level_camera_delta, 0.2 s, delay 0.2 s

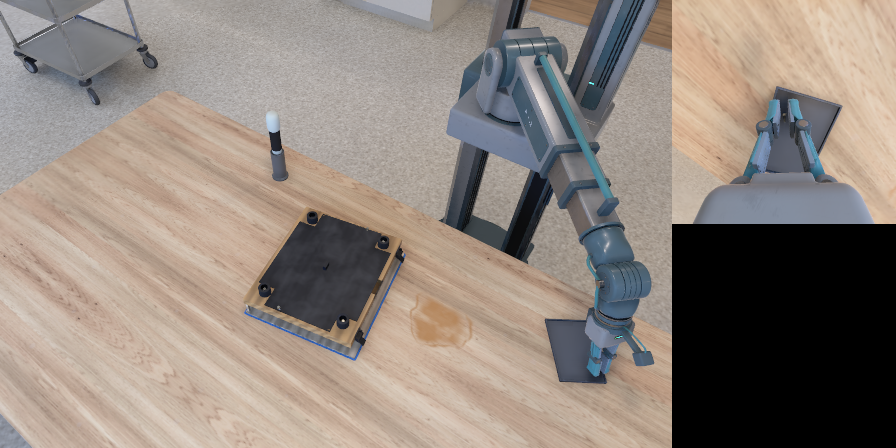R 531 1003 467, 8 96 -28, -97 0 -26, 10. Base. Camera 1032, -1 76 65, 100 2 0

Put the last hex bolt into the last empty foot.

R501507501500500500501
